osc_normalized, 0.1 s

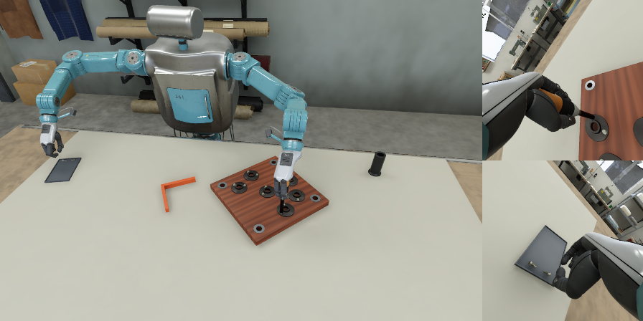R 517 -482 804, 1 0 -100, 99 13 1, 1, tips 17 35 106, 18 59 108, 7 43 74. L 692 477 892, 3 11 -99, -98 18 -1, 18, tips 14 -24 124, 25 -59 126, 6 -53 125. Base. Camera 1351 481 1550, -76 -16 -63, -18 98 -3

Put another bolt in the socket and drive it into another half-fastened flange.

[0.000, 0.000, 0.000, 0.000, 0.000, 0.000, 0.98, 0.000, 0.000, 0.000, 0.000, 0.000, 0.000, 0.000, 0.000, 0.000, -0.002, 0.002, -0.007, 0.000, 0.000, 0.000, 0.93, 0.000, 0.000, 0.000, 0.000, 0.000, 0.000, 0.000, 0.000, 0.000, 0.000, 0.000, 0.000]
